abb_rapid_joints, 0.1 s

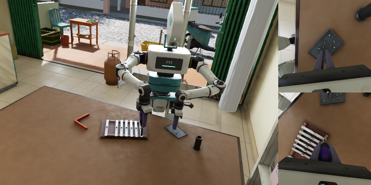R joints 88 23 -88 58 -86 94 -79, 572 -174 893, -11 4 -99, 91 41 -8, 30. L joints 76 23 -92 95 -104 84 163, 443 65 791, 0 0 -100, 100 0 0, 10. Torso joints 334. Base. Camera 1704 -252 1703, -89 3 -46, -2 100 9
T_ROB_R: MoveAbsJ [88.1,22.5,-87.7,57.6,-86.4,94.1,-79.0], vmax, fine, tool0;
T_ROB_R: g_MoveTo 30.4;
T_ROB_L: MoveAbsJ [75.9,22.8,-91.8,94.6,-103.9,84.0,162.5], vmax, fine, tool0;
T_ROB_L: g_MoveTo 9.8;
Set_torso [334.3];
Set_base [0.0,0.0,0.0];

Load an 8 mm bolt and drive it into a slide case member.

T_ROB_R: MoveAbsJ [89.7,19.4,-91.3,62.7,-91.1,94.6,-71.2], vmax, fine, tool0;
T_ROB_R: g_MoveTo 20.8;
T_ROB_L: MoveAbsJ [75.9,22.7,-91.7,94.6,-103.9,84.0,162.5], vmax, fine, tool0;
T_ROB_L: g_MoveTo 10.0;
Set_base [-0.1,-0.1,0.0];
